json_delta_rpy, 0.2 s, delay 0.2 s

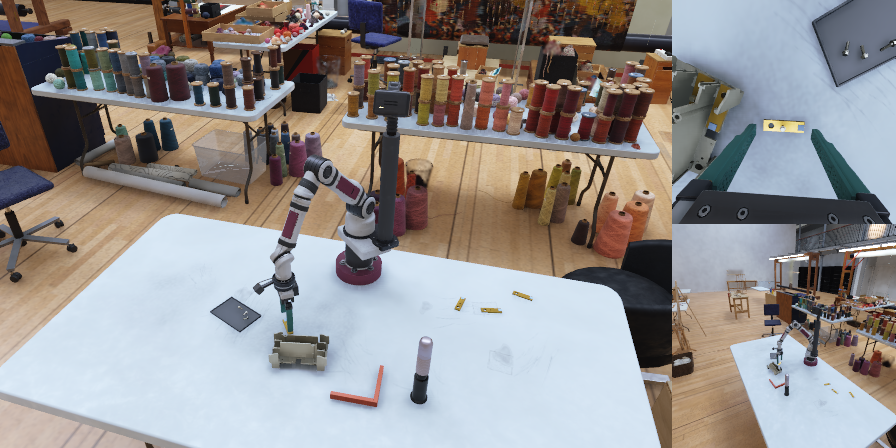R 351 140 39, 0 0 -100, -18 -98 0, 80. Camera 774 1251 1174, -40 -73 -55, -88 48 0

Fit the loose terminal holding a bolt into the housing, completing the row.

{}
